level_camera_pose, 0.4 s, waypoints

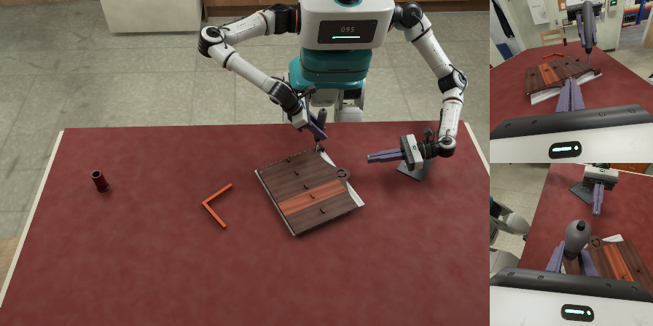R 264 1093 982, 64 77 1, 1 1 -100, 31. L 436 1150 902, -97 24 -1, -1 0 100, 2. Base. Camera 1235, -1 79 61, 100 2 0
R566773495564577501501501400031 L609788476403524499499500600002 B500500500

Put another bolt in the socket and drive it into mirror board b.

R566773495564577502501501400000 L609788475403524499499500600004
